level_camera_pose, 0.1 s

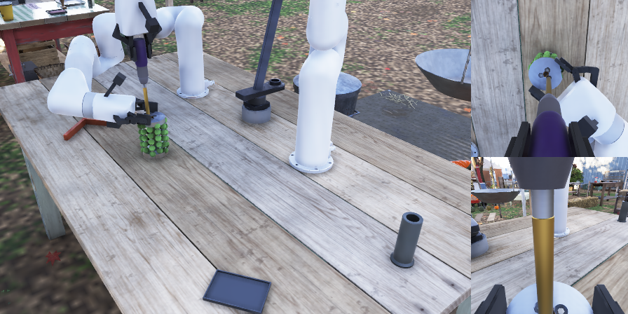R -251 515 1128, 99 12 -7, -7 0 -100, 76. L -256 333 1131, 0 100 0, -81 0 -58, 34. Camera 644, 0 51 86, 100 0 0
R437629532599512493493500400076 L436583533500600500419500442034

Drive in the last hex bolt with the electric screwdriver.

R437629532599512493493500400060 L436585533500600500419500442018
